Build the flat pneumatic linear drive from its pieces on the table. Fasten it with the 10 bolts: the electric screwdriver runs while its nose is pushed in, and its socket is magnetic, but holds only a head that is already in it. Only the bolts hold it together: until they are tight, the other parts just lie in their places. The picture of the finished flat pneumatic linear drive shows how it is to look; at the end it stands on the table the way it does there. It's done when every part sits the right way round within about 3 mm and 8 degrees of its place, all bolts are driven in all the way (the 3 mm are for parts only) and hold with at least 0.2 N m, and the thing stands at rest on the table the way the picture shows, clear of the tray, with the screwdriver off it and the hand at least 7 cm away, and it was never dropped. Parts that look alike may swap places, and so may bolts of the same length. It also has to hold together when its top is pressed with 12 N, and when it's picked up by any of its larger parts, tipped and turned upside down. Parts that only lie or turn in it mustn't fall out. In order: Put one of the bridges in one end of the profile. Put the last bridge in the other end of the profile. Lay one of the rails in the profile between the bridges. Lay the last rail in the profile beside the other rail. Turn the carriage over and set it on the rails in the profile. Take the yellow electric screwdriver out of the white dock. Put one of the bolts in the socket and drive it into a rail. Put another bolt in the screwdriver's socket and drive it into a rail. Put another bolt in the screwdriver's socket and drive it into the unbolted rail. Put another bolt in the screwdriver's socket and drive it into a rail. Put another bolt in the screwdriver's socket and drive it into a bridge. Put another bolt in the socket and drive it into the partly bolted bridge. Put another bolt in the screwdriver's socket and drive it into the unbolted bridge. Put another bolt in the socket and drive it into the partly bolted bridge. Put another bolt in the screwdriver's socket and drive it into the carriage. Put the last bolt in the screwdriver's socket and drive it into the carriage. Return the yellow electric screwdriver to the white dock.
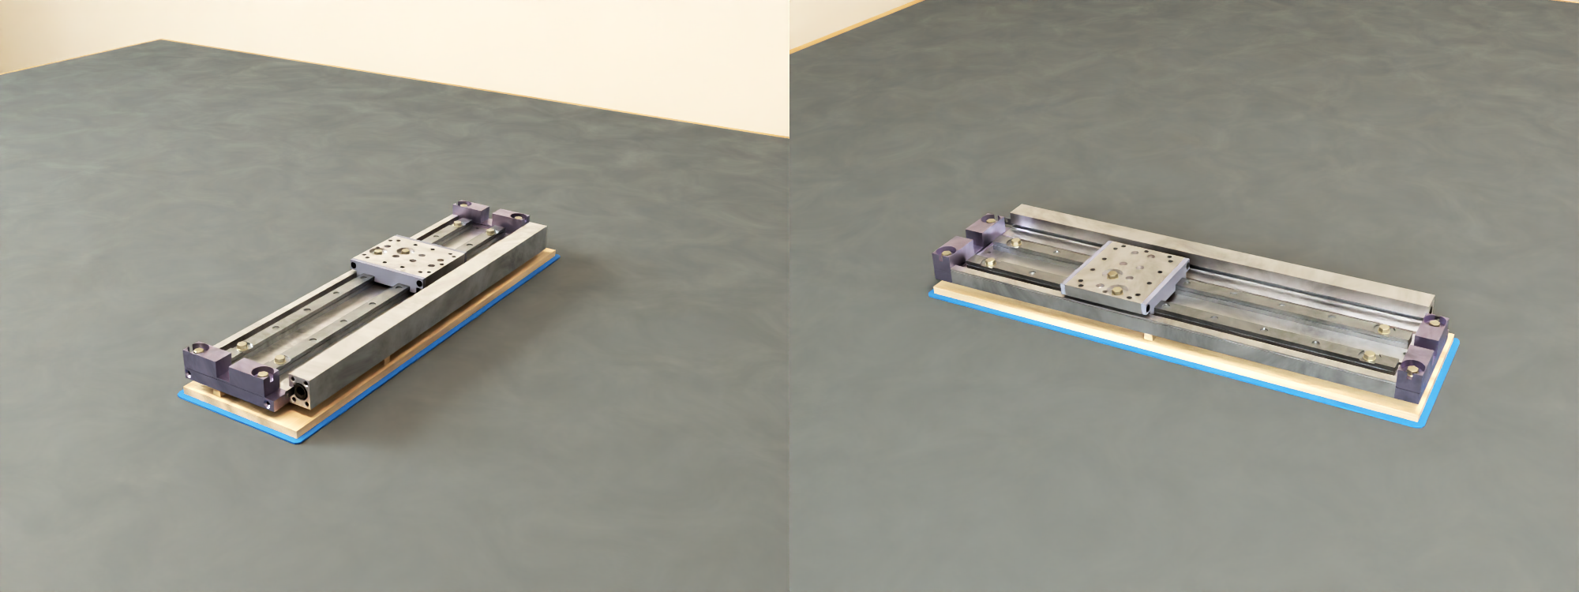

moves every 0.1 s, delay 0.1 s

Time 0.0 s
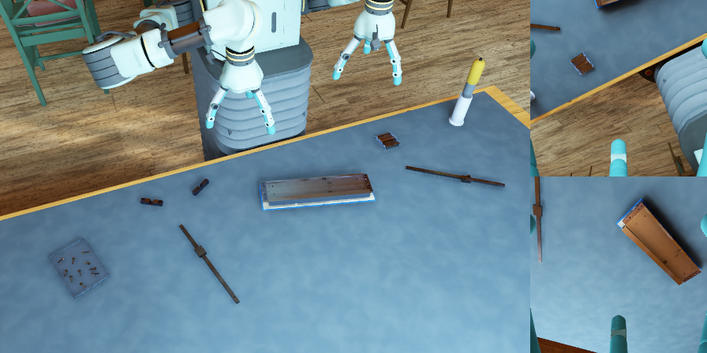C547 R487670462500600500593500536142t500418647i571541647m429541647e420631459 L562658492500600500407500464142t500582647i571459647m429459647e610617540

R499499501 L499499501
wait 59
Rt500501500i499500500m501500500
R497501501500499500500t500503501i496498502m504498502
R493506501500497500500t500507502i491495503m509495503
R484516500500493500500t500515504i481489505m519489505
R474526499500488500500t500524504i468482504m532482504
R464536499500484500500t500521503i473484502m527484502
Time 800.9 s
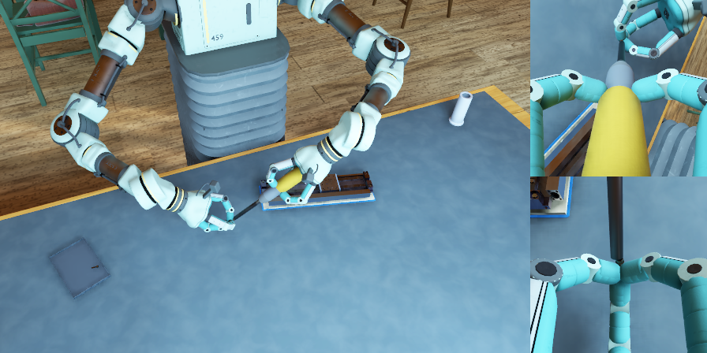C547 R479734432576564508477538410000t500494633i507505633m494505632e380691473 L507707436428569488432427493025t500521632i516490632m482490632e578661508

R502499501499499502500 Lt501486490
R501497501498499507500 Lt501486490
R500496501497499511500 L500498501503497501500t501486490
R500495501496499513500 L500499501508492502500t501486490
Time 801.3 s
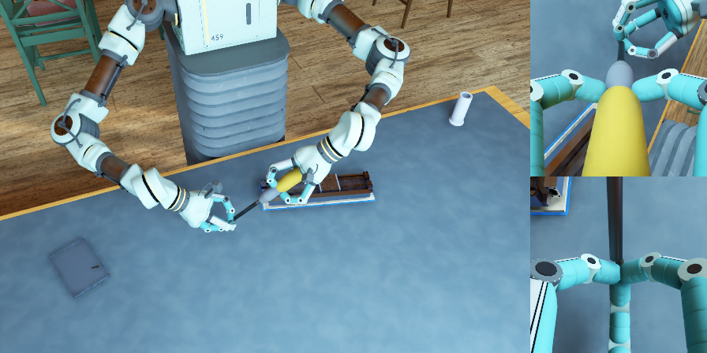C547 R479734432573568508476536410000t500494633i507505633m494505632e381690472 L507707436428569488432427492025t500521632i516490632m482490632e578661508

R500495501496498513500 L500499502514487503500t501486490
R500495501497498514500 L500498502519482503500t501486490
R500495501498499511500 L500498503523479503500t501486490
R501496501498499507500 L499498503525477503500t501486490
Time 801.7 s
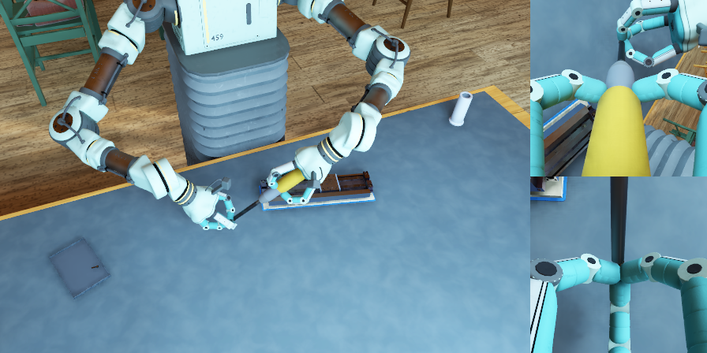C547 R478733432561579506473528408000t500494633i507505633m494505632e383685468 L507707436428569489437429467025t500521632i516490632m482490632e578661508

L499498503526476503500
L499498502526476503500
L499498502526476504500
R500497501i495494495 L499498502526476504500i480514482
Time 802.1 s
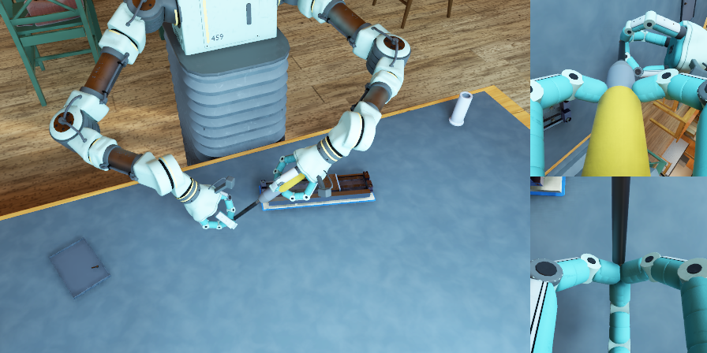C547 R478733432558582506473526407000t500494633i507505633m494505632e384683466 L507706436429569490456444430025t500521632i517490632m482490632e578659508

L499498502527476504500
R501497502 L499498502527477503500t501486490
R501498503 L499499502526477503500t501486490
R502498502 L499499502526476503500t501486490e496495496
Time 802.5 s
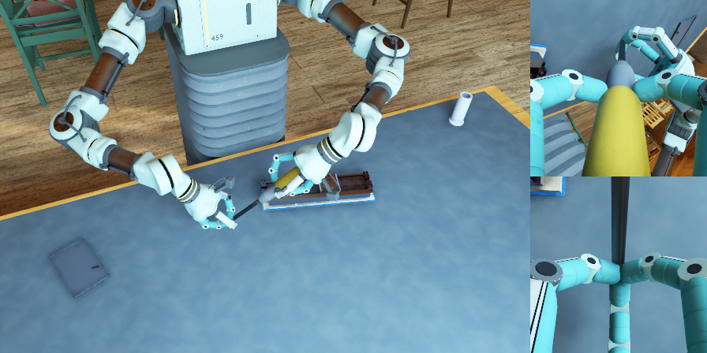C547 R478733432558582506473526407000t500494633i507505633m494505632e384683466 L507706437428569492483471406025t500521632i517490632m482490632e577658507

L500499502526476503500t501486490
R502496500 L500498501525477503500t501486490
R502496500 L499498501524479503500t501486490
R502496501 L499499502522480503500t501486490
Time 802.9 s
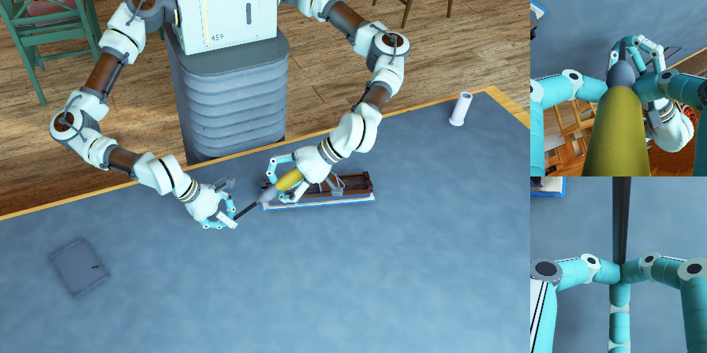C547 R478733432558582506473526407000t500494633i507505633m493505632e384683466 L507706436428569492513503401024t500521632i516490632m482490632e577656506

R502496502 L499499502519483503500t501486490m515508489
R503496502m504497497 L499500502515486502500t501486490
L499499502510491501500t501486490i481513482
hold
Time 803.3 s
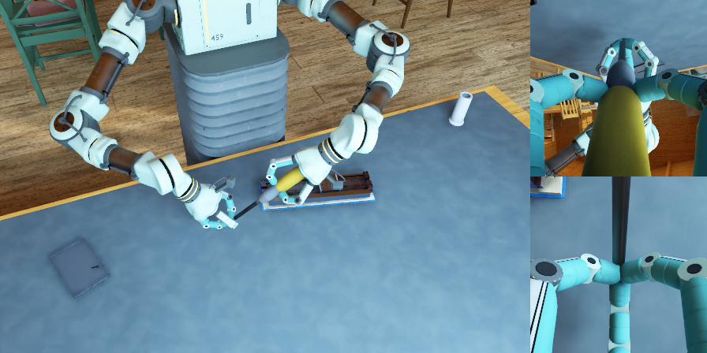C547 R479733432558582506472526407000t500494633i507505633m493505633e385683465 L507706436427568493533526409024t500521631i517491632m483489632e576656506

Lt501486491m514509489
Lt501486491
Lt501486490
Lt501486490i480513482
R502496502 Lt501486490
Lt501486491
R502495502 Lt501486491
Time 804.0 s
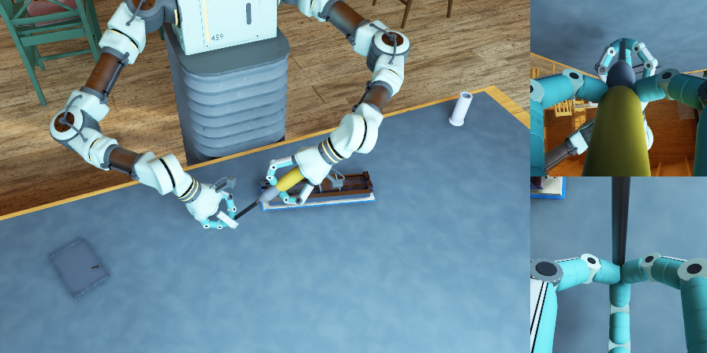C547 R479733432558582506472526407000t500494633i507505633m493505633e385683465 L507706436427568493535528411024t500521631i517491632m483490631e577656506

R501496502 Lt501486491
R500497502t500504497
R500498502t500503498i496495496m504497497
R499499502i497496497m503498497
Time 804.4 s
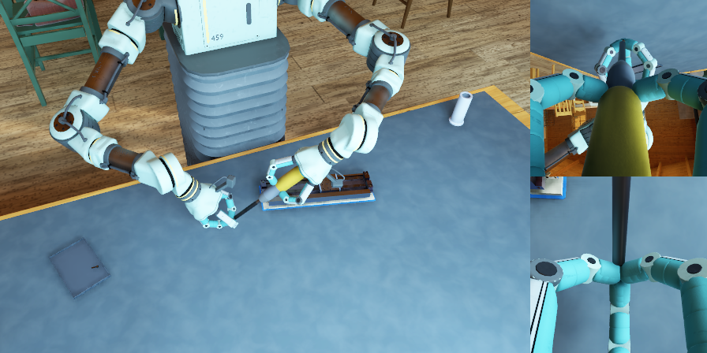C547 R479733432558582506472526407000t500494633i507505633m493505633e385683465 L507706436427568493535528411024t500521632i517491632m483490631e577656506

R497500501t500502499m503498498
R495503501i498497498m502498498
R492506500
R490508500m501498499 Lt501485490i480512483
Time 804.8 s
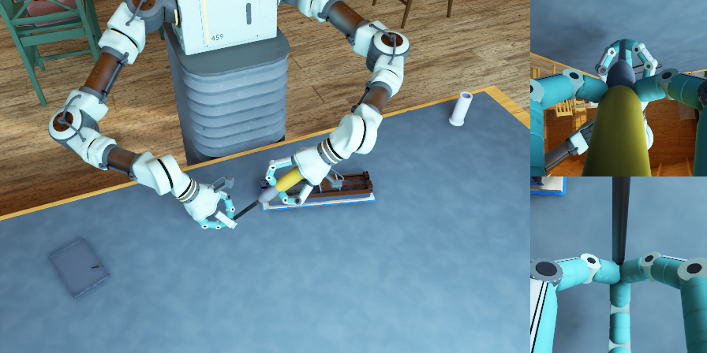C547 R478733432558581506473526407000t500494634i508504633m493505632e384683466 L507706437427568493534528410025t500521632i517491632m483490632e576656506

R488509500 Lt501485490
R490508501i498498498 Lt501486490
R493506501 Lt501486490i480513482
Lt501486490
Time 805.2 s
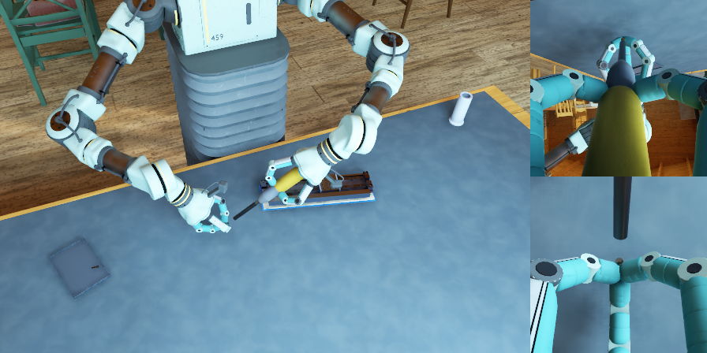C547 R474737432558581506473526407000t500494634i508504633m493505632e381684468 L507706436427568493534528410025t500521632i517491632m483490632e576656506

Lt501485490
Lt501485490
Li480512483m514510489
Rm500499500
Lt501486490i480513482
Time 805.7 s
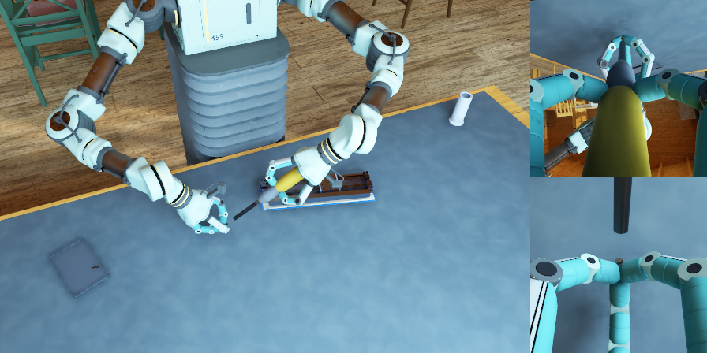C547 R473738432558581506473526407000t500494634i508504633m493505632e381684468 L507706436427568493534528410025t500521632i517491632m482490632e576656506

Lt501485490
Lt501485490
Lt501485490
Lt501485490
Lt501485490
Lt501485490
Lt501485490
Lt501485490
Lt501485490
Lt501485490
Lt501485490
Lt501485490
Lt501485490
Lt501485490m515509488
Lt501485490
Lt501485490
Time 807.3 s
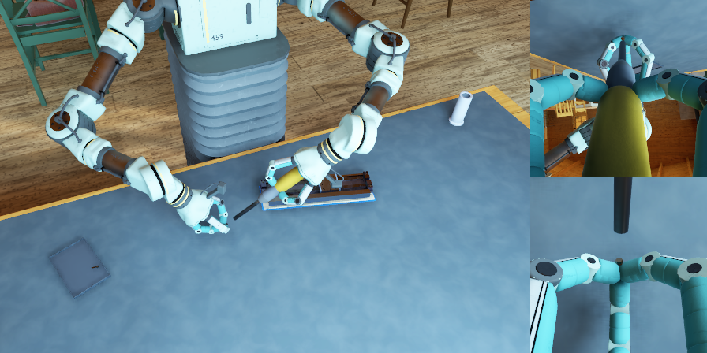C547 R473738432558581506473526407000t500494634i508504633m493505632e381684468 L507706436427568493534528410025t500521632i517491632m482490632e576656506

R501498501500500499500t500504497i495497496m503497497 L500498502499501500500t501485490i480513483
R500498501501501498500t500505497i494496496m504496497e502506502 L500498502496504500500t501485490
R500498501501501495500i494496495 L501498502490509499500t501485490
R500498501502501491500 L501498501482516498500t501485490i480513482
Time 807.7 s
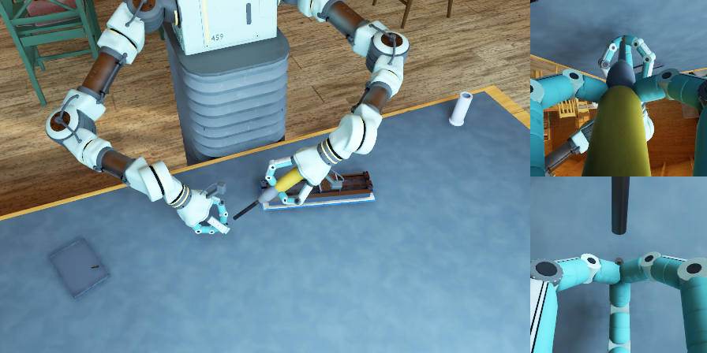C547 R473737432559580506472527408000t500494633i507504633m493505632e381685468 L507706436427568493532525409025t500521632i517491632m483490632e576656506

R500497500503501488500 L501498502475522497500t501485490
R500497500504502486500 L500498502469528496500t501485490
R500496500503502486500 L500498502465532496500t501485490
R500497500502502489500 L500498502463534496500t501486490i480513483
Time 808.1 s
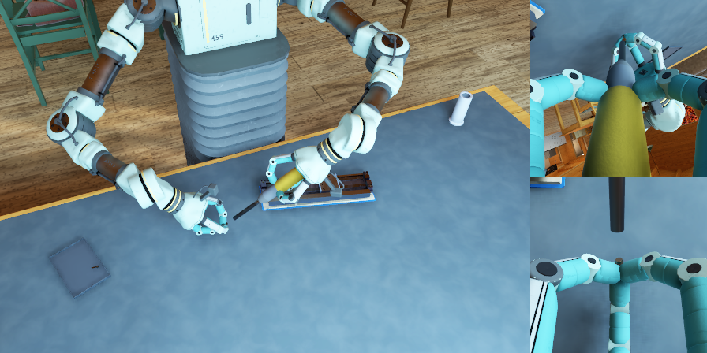C547 R474737431570571508476534409000t500494633i507504633m493505632e379688472 L507706436428569492504493400025t500521632i517491632m483490632e576657506

R500497501501501493500 L500498502463534495500t501486490
L500497502463534495500t501486490
R501498502500500498500 L501497502463534495500t501485490
L501498502463534496500t501485490
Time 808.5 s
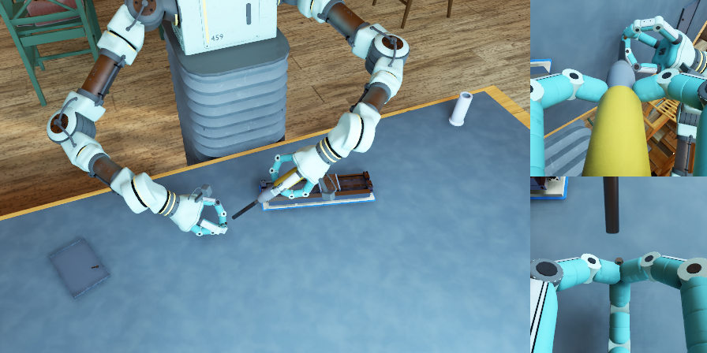C547 R474736431576564508477538410000t500494633i507504633m493505632e377691474 L506706437428569491462451422025t500521632i517491632m483490632e577658507

Rt500504497 L500498502464533496500t501486490
R500498501 L500498502466531496500t501486490
L500497501471527497500t501486490i480513482
L501497501478520498500t501486490
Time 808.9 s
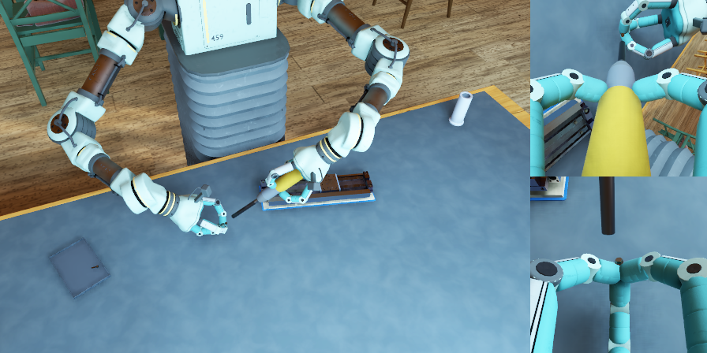C547 R474736431577564508478538410000t500494633i507504633m493505632e377691475 L506706437428569490436429470025t500521632i517491632m483490632e577660507

L501498502486513498500t501486490
L501498502493506499500t501486490
Lt501486490
Lt501486490
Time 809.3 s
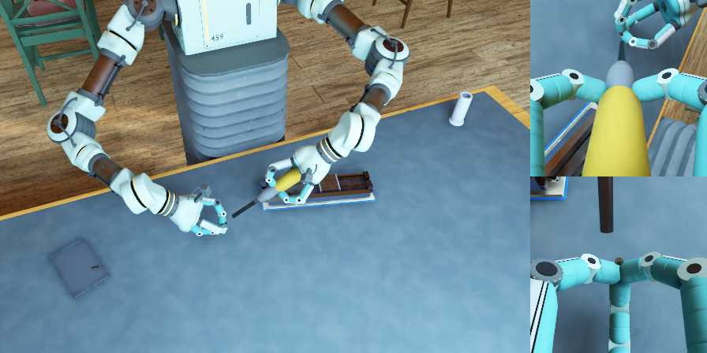C547 R473736431577564508478538410000t500494633i507504633m493505632e377691475 L506706437428568490432427493025t500521632i517491632m483490632e577661508

Lt501486490
Lt501486490
Lt501486490
Lt501486490
Lt501486490
Lt501486490
Lt501486490
Lt501486490
Lt501486490
Lt501486490
Lt501486490
Lt501486490
Lt501486490
Lt501486490
Lt501486490
Lt501486490
Lt501486490
Lt501486490
R503496504 Lt501486490
R506494507 Lt501486490i480512483
R509491508 Lt501486490
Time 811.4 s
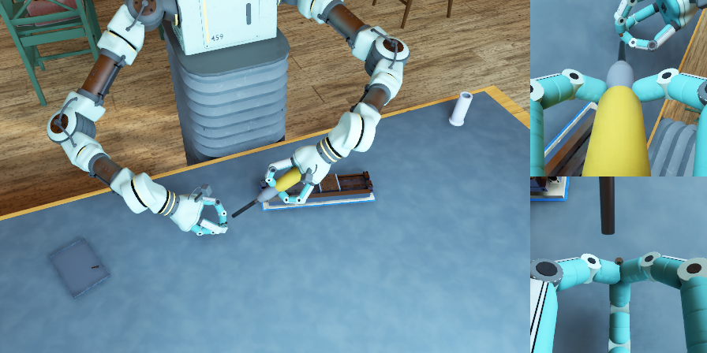C547 R474736432577564508478538410000t500494633i507504633m493505632e377691475 L506706437428568490432427493025t500521632i517491632m483490632e577661508

R509491508 Lt501486490
R508491506 Lt501486490
R506494504 Lt501486490
R504495503 Lt501486490
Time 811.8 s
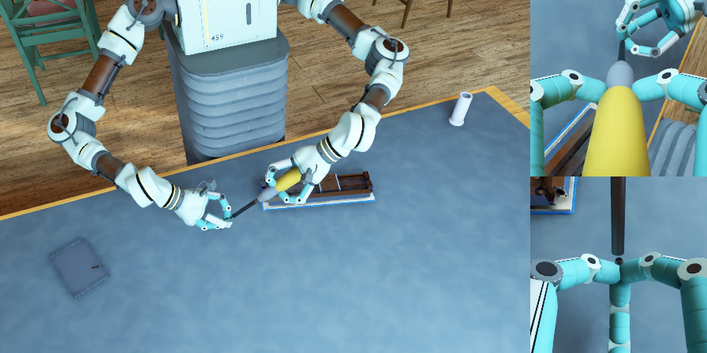C547 R477733434577564508478538410000t500494633i507504633m493505632e378691474 L506706437428568490432427493025t500521631i516490632m482490632e577661508

R503496503 Lt501486490
R503497502 Lt501486490
R503498502 Lt501486490
R503499502 Lt501486490
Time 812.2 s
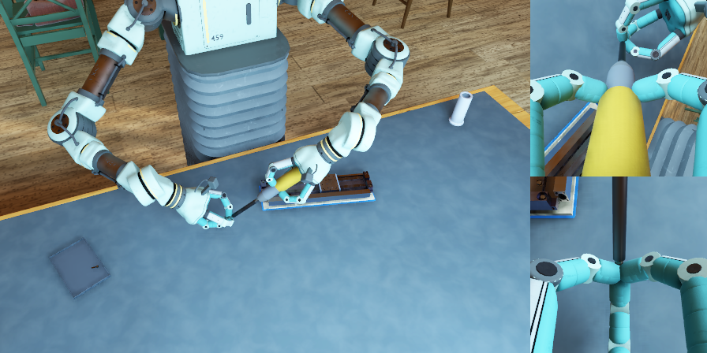C547 R478732434577564508478538410000t500494633i507504633m493505632e378691474 L507706437427568490432427493025t500521631i516490632m482490632e577661508

R502499501 Lt501486490
R502499501 Lt501486490
R502499501500500501500 Lt501486490
R502498501499500504500 Lt501486490i481514482
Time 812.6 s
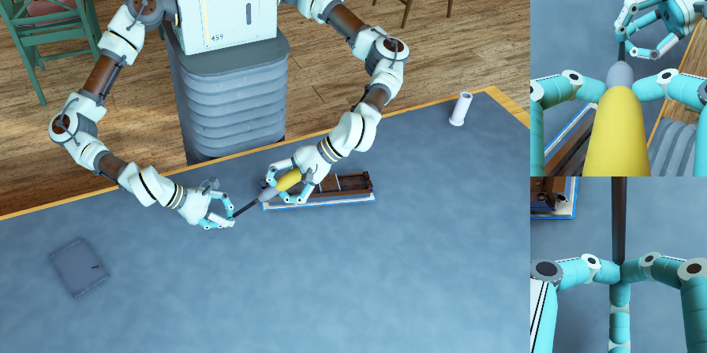C547 R478733434577564508478538410000t500494633i507505633m493505632e379691474 L507706437428568490432427493025t500521631i516490632m482490632e577661508

R501497501499499509500i494496496 Lt501486490
R501496501498499512500 L499498502504496500500t501486490
R500496501498499514500 L500498502510491501500t501486490
R500496502497499514500 L500498502517485502500t501486491i480513483
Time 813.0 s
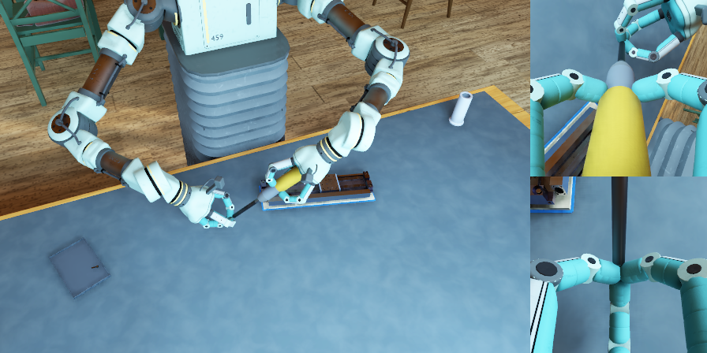C547 R478733434569572508475534410000t500494633i507505633m494505632e380688471 L507706437428569490432427489025t500521631i516491632m482490632e577661508

R500495501497499514500 L500498501521481503500t501486491
R500496501498500510500t500505497 L500498501524478503500t501486490
R501496501499500506500 L500498502525477503500t501486490
R501498501500500502500 L500498502526476502500t501486490
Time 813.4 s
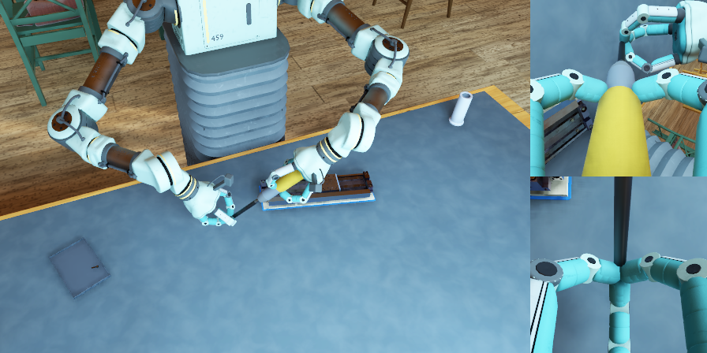C547 R478732434558581506471528409000t500494634i507505634m494505632e383683466 L507706436428569491441433454024t500521632i517491632m482489632e577660507

L500498502526476502500t501486490
R500498501m504497497 L500498502527476503500
R500498502 L500498502527477503500
R501498502 L499498502527477503500t501486490
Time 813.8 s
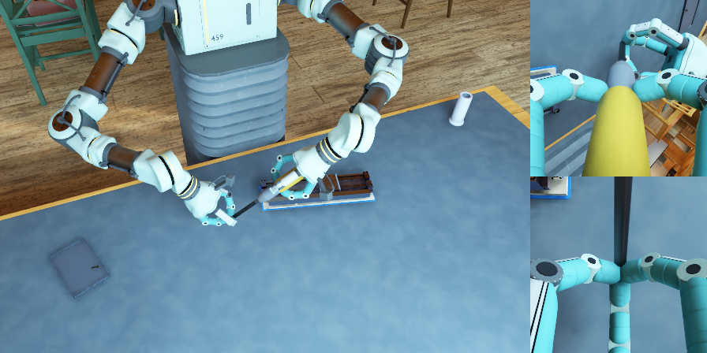C547 R478732434557582506471528408000t500494634i507505634m494505632e384683466 L507706437428569493463453420024t500521632i517491632m482490632e576658506

L499498502526477502500t501486490
L500498502526476502500t501486490
R502498501 L500498502526476502500t501486490
R502497501 L500498502526477503500t501486490
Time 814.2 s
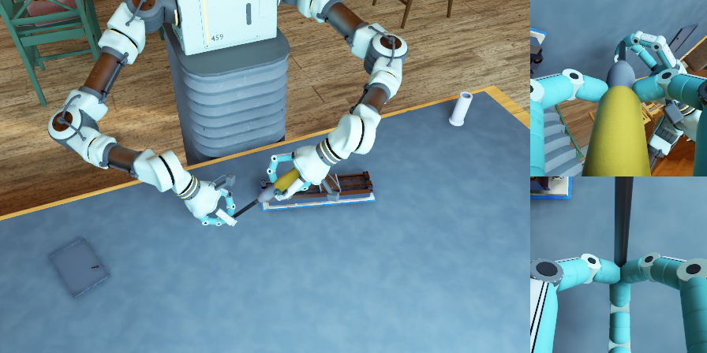C547 R478732434557582506471528408000t500494634i507505634m494505632e384683466 L506706437428569495491483402024t500521632i517491632m483490632e575657505

L499498502525478503500t501486490
L499498502524479502500t501486490
R501497502 L499498502522481502500m514510488
R502496502 L499498502518484502500
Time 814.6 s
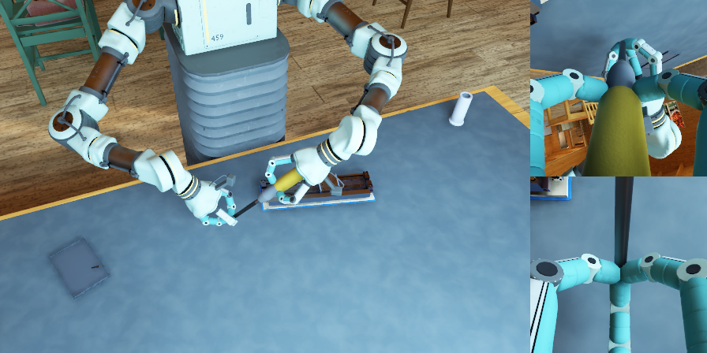C547 R478732434557582506471528409000t500494634i507505634m494505632e384683466 L506706436427569496519514403025t500521632i517491632m483490631e575657505

Rt500505496i494495495m504496497 L499499502514488502500t501486490i480512483
Ri494496495 L499499502508493501500t501486490
Lt501486490
Lt501486490
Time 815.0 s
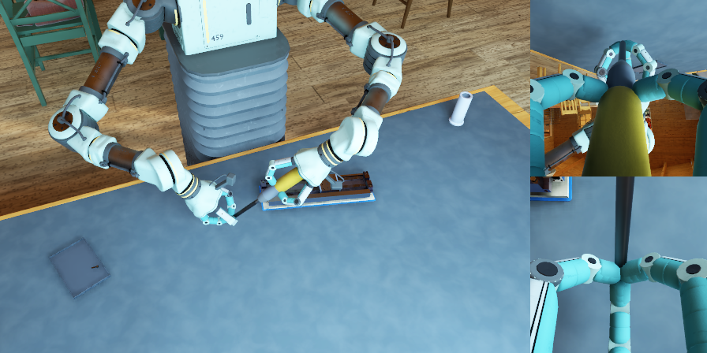C547 R479732434557582506470528409000t500494634i507505634m494505632e384683466 L507706436427568497532530410024t500521631i517491632m482490631e574656505

Ri494495495 L499499503500500500500t501486490
Rt500506495i493495494m505496496 Lt501486490
Ri492495494m506495496 Lt501486490
Rt500505496i494495495m504496497 L499499502t501486490
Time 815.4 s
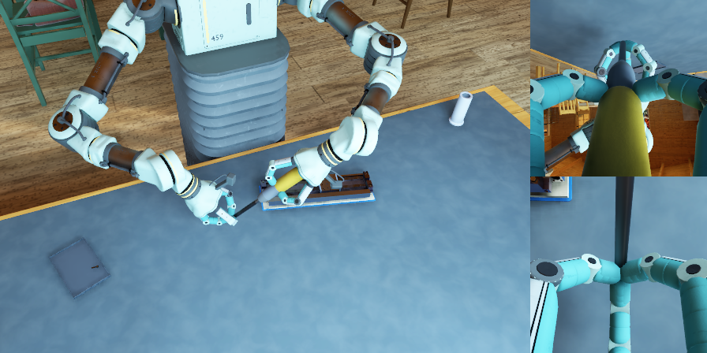C547 R479732434557582506471528408000t500494634i507505634m494505632e384683466 L507706436427568497533530410024t500521631i516491632m482490631e575656505

Rt500506496i493495495m505496497 Lt501486490
R501496501t500506495i492495494m505495496 Lt501486490
Rt500507495i492494493m506495495 Lt501486490
R500497501i491494493 Lt501486490
R500498501t500506495i493495494m505496496 Lt501486490
R499499501t500505496i494496495m503496497 Lt501486490
R499500501t500504497i495496496m503497498 Lt501486490
R497502501i496497497m502497499 Lt501485490
